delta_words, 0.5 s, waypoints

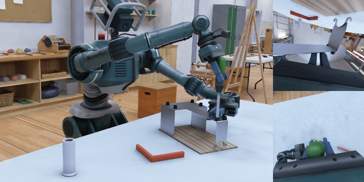R 313 182 1175, 39 88 -27, -58 1 -82, 32. L 307 334 1239, -58 5 -82, 82 1 -58, 11. Base. Camera 465, 0 20 98, 100 -2 0

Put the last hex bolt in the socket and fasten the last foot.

R near 4 tipleft 1 close 32 L right 1 down 3 near 1 tipaway 1 B501499500
